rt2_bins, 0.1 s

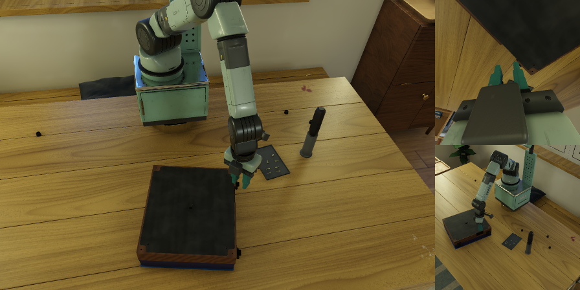R 471 156 149, 1 5 -100, -72 -69 -4, 26. Camera 1063 -76 973, -66 17 -73, 20 98 5

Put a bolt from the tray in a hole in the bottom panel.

0 121 145 128 130 128 111 181
